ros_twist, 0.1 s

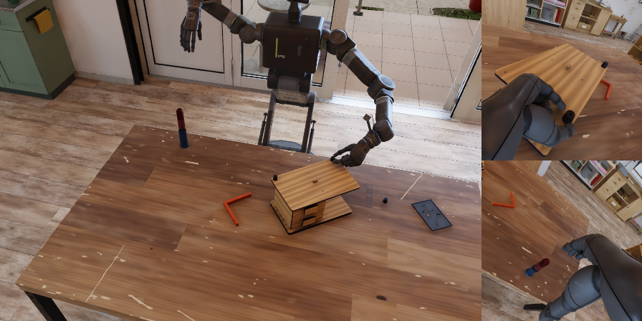R 368 -387 1246, 0 0 -100, 100 0 0, 96, tips 15 -12 123, 21 106 124, 4 106 125, -13 107 122, -28 104 102. L 634 306 944, -1 -82 -58, -100 1 0, 14, tips 15 -26 125, 15 -67 125, 7 -44 72, -10 -41 63, -21 -39 58. Base. Camera 1896 239 2065, -70 -19 -69, -26 97 -1

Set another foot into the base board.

right_twist: {linear: {x: 0.000, y: 0.000, z: 0.000}, angular: {x: 0.00, y: 0.00, z: 0.00}}
right_gripper: {position: 0.096}
right_thumb: {thumb_x: 0.000, thumb_y: 0.000, thumb_z: 0.000}
right_index: {index_x: 0.000, index_y: 0.000, index_z: 0.000}
right_middle: {middle_x: 0.000, middle_y: 0.000, middle_z: 0.000}
right_ring: {ring_x: 0.000, ring_y: 0.000, ring_z: 0.000}
right_little: {little_x: 0.000, little_y: 0.000, little_z: 0.000}
left_twist: {linear: {x: 0.000, y: 0.000, z: 0.000}, angular: {x: 0.00, y: 0.00, z: 0.00}}
left_gripper: {position: 0.015}
left_thumb: {thumb_x: 0.000, thumb_y: 0.000, thumb_z: 0.000}
left_index: {index_x: 0.000, index_y: 0.000, index_z: 0.000}
left_middle: {middle_x: 0.000, middle_y: 0.000, middle_z: 0.000}
left_ring: {ring_x: 0.000, ring_y: 0.000, ring_z: 0.000}
left_little: {little_x: 0.000, little_y: 0.000, little_z: 0.000}
cmd_vel: {linear: {x: 0.000, y: 0.000}, angular: {z: 0.00}}
